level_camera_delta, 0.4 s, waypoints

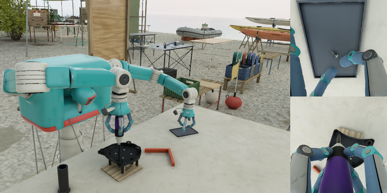R -81 441 880, 1 100 -1, -26 1 96, 28, tips 0 -22 120, 20 0 119, 0 19 119, -21 0 119. L 279 649 1381, -1 100 0, -94 -1 35, 11, tips 0 12 111, 93 0 111, 0 -12 111, -96 0 109. Base. Camera 675, 1 32 95, 100 -5 0

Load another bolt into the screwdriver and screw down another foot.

R501505500500500500485t500524485i466496475m498470478r535496473 L500500500500500500499t500500500i503500497m500500500r500500500 B500500500
